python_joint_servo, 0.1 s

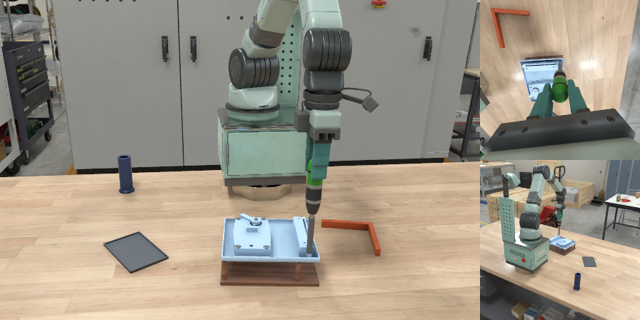R joints -19 34 -18 98 12 51 86, 495 21 263, -1 -1 -100, 100 0 -1, 31. Camera 1257 -218 573, -93 11 -35, 11 99 1
arm.servo_j([-0.331, 0.590, -0.309, 1.705, 0.205, 0.890, 1.507])
arm.gripper.move(0.031)

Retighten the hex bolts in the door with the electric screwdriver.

arm.servo_j([-0.348, 0.534, -0.326, 1.667, 0.181, 0.980, 1.529])
arm.gripper.move(0.000)
